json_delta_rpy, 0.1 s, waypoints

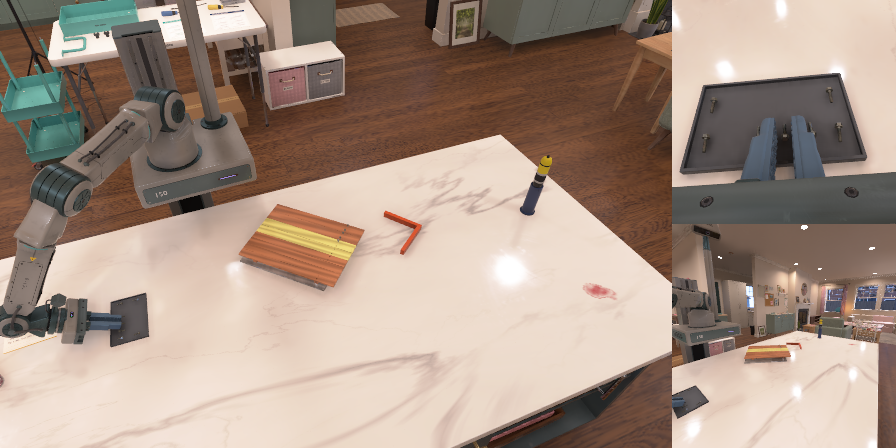R 448 -265 18, 5 86 -50, 100 -6 0, 12. Base. Camera 1300 31 1047, -66 26 -70, 38 92 -1

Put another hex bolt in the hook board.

{"arm": {"position": {"x": 0.7, "y": -0.4, "z": -0.2}, "rotation": {"roll": 0.0, "pitch": 0.0, "yaw": -0.5}}, "base": {"forward": -0.1, "left": 0.0, "turn_left": 0.0}}
